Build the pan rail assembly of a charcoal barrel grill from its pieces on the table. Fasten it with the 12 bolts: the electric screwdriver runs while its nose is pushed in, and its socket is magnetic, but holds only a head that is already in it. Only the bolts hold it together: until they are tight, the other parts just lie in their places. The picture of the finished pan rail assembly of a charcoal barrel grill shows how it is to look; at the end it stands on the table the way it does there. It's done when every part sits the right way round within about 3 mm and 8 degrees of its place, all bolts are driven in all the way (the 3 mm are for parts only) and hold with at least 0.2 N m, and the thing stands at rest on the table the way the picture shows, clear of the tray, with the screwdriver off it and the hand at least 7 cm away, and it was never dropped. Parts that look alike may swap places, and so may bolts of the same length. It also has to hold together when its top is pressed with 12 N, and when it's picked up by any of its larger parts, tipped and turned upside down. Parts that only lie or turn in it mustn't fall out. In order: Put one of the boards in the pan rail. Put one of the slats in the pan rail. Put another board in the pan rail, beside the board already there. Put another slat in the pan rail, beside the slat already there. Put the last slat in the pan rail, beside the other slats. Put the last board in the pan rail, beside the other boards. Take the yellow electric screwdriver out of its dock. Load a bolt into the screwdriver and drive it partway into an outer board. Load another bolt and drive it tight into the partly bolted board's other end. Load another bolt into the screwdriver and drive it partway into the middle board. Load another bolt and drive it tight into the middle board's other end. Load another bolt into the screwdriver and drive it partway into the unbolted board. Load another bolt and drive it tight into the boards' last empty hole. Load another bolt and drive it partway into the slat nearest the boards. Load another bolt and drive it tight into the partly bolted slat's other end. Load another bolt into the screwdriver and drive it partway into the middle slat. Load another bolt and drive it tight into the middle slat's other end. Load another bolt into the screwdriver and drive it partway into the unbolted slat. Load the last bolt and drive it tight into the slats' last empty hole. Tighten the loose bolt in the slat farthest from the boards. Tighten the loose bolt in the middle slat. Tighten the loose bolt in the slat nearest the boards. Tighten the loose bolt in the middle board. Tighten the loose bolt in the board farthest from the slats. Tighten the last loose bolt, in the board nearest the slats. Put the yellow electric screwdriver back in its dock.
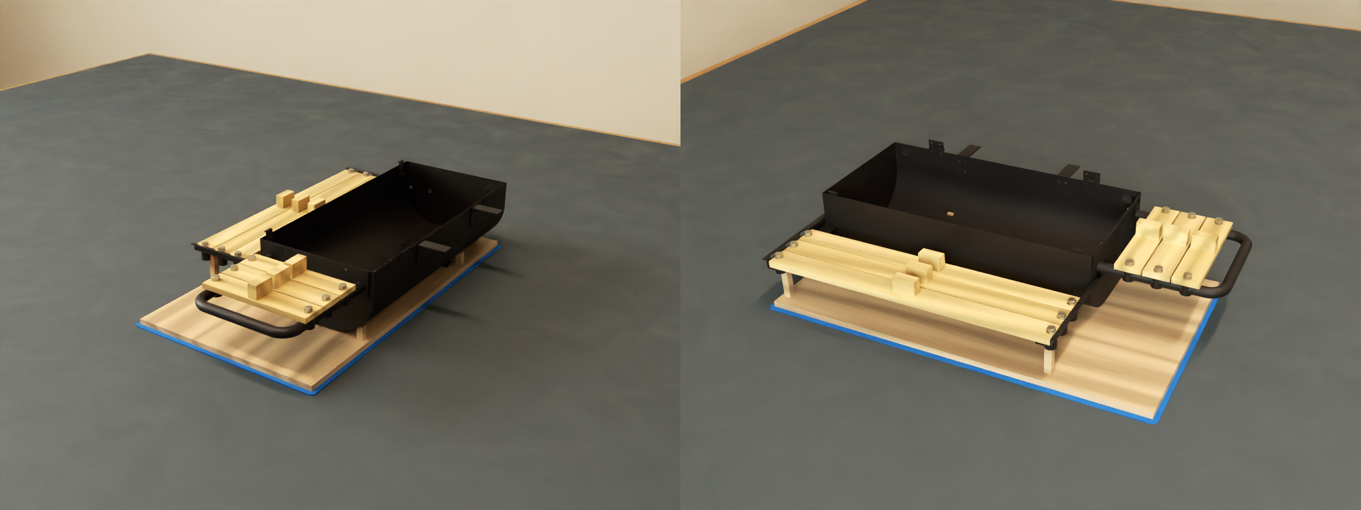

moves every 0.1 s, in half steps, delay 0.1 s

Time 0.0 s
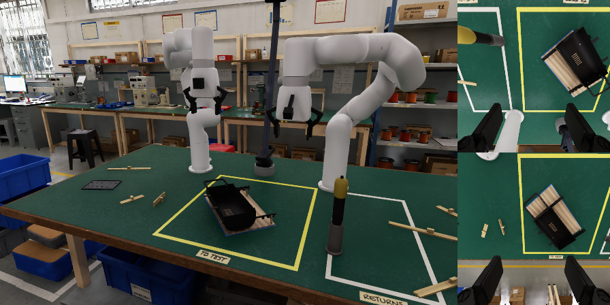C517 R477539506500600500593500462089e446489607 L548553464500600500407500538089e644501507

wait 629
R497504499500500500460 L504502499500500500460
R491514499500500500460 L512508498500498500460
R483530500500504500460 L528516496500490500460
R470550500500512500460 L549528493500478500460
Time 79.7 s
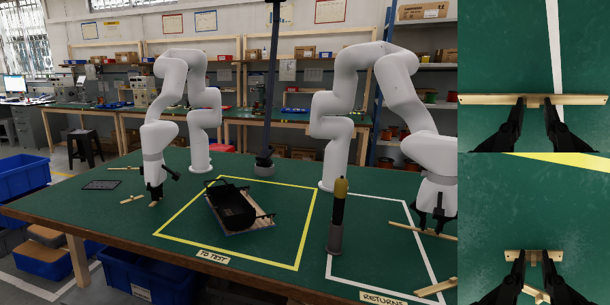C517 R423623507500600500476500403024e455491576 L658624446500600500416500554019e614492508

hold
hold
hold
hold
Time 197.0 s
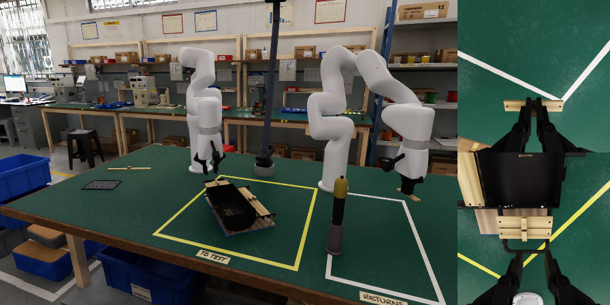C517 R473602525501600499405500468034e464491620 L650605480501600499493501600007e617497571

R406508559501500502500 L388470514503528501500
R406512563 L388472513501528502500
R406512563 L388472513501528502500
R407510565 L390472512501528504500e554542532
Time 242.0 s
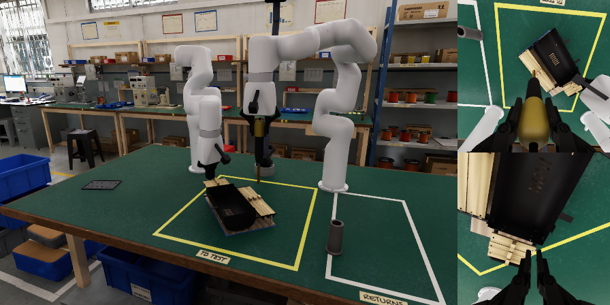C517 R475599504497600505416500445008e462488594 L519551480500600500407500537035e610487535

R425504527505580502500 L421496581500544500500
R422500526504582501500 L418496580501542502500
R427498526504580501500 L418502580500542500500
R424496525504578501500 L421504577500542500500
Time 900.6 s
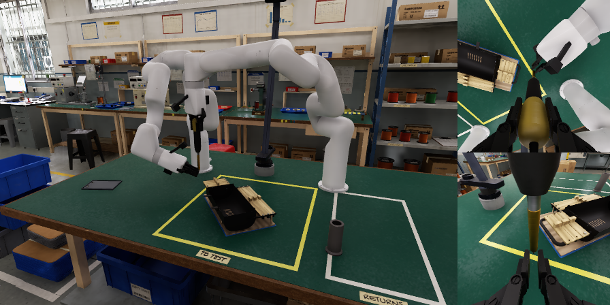C517 R460609537591542494493500400012e443491580 L464559536499600500439499579035e570502522

R479496501 L502484499
R454492502 L505478490500494500500
R433490503500500500497 L511478477500486500500
R410492504499500503505 L515486459500466500500
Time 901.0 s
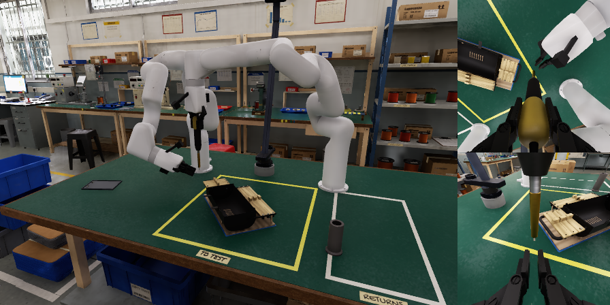C517 R451607537590542493492500400007e440492579 L465556534499600500435499576035e571501522

R398498507 L518494449500444500500
R386500507502498512500 L521504446499432498500
R388504506504498522500 L521504446499430498500
R382508502503500537500 L523504445500428500500
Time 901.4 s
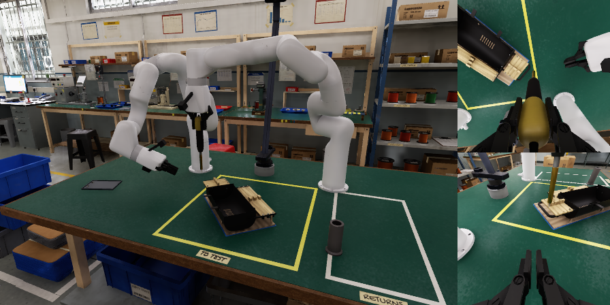C517 R426608539585552494493500400007e434494577 L469556523500600500407500536035e575498521

R386512501504500545500 L521502446500430500500
R393510498504506547500 L517504453500450500500
R401506497505518545500 L515508465499470498500
R421508499506538536500 L510510481498488501500
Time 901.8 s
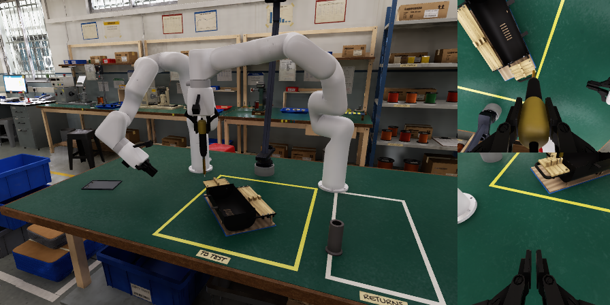C517 R405610539565576490484501401007e436493581 L473558514500600500400500505035e579496521

R434506498507558531500 L507508491498496501500
R449506501508572523500 L504506499500500500500
R455504499509578520500
R460504500510580516500
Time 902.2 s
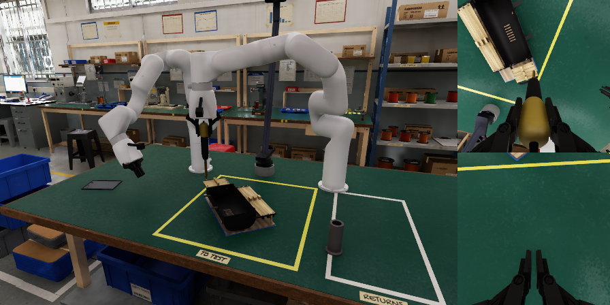C517 R394611538542585469440501420007e443490588 L474559513500600500400500504035e580496521

R461504497512580515500
R460502500513582512500
R464502500514580510500
R465504502515580507500
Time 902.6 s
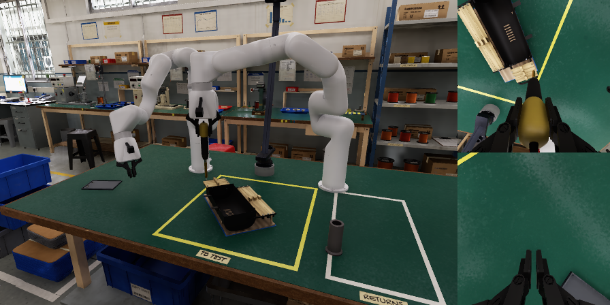C517 R386611539515591461406501465007e449488593 L473559513500600500400500504035e580496521

R464504500517580505500
R464504500518580502500
R462502501518580502500
R465504502516578498500
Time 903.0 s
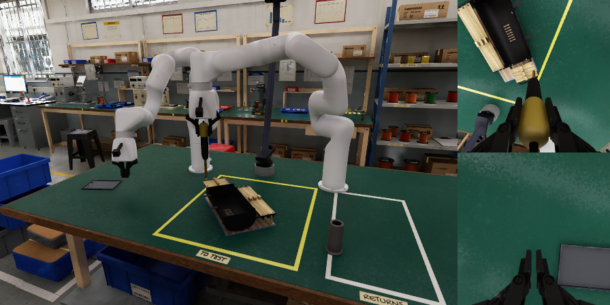C517 R379612539497595469401501513007e451488593 L473559513500600500400500504035e580496521

R467504503516578496500
R467502501515576495500
R467502503514578493500
R465502504513580489500
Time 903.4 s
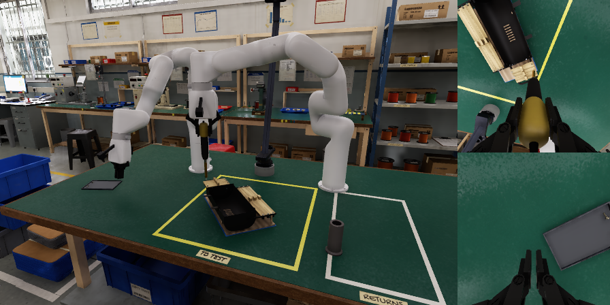C517 R371612540487598486427500568007e448488590 L473559513500600500400500504035e580496521

R465504504510580488500
R462502505510580486500
R463502505507580485500
R465502502505580483500
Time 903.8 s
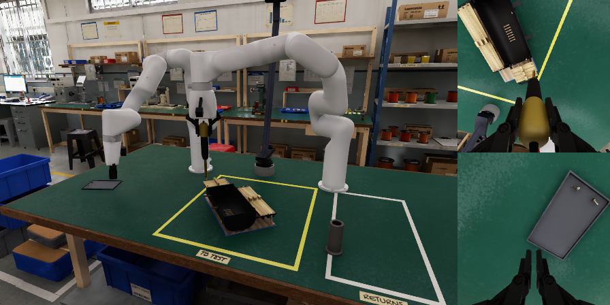C517 R365613541492600497468500595007e441490585 L473559513500600499400500504035e580496521

R467504501502578482500
R466502499500576483500
R464502500498578484500
R466502499496580484500
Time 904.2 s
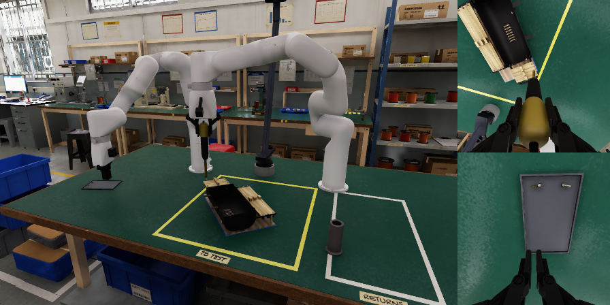C517 R357614541505600498531500595007e434494579 L473559513500600499400500504035e580496521

R465500502493578486500
R465500502491578486500
R464502500490578489500
R464504500488578491500
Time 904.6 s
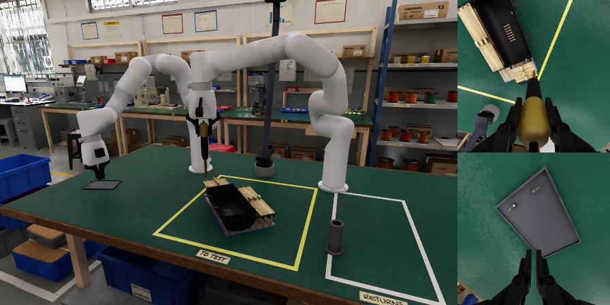C517 R350614541510599488577500564007e428497577 L473559513500600500400500504035e580496521

R461502499489578493500
R454502502487578494500
R447502500488576496500
R446506504491558499500
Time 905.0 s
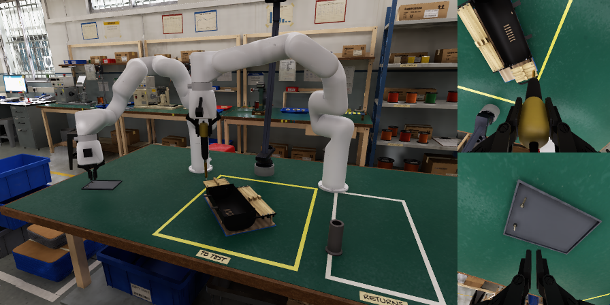C517 R340614541504597476599500515007e425499576 L473559513500600500400500504035e580496521

R450506503494536500500
R467514503498516501500
R483516500
R495512498
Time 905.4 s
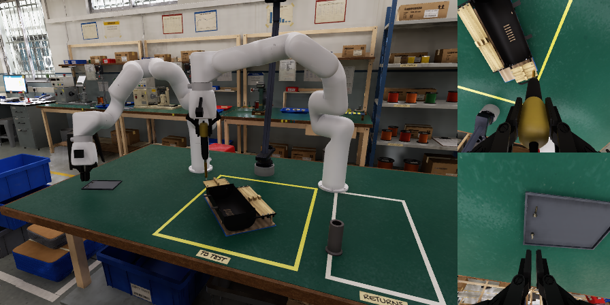C517 R334617541501597474600500504007e421502574 L473559513500600500400500504035e580496521

hold
hold
R502500499500500500500
hold
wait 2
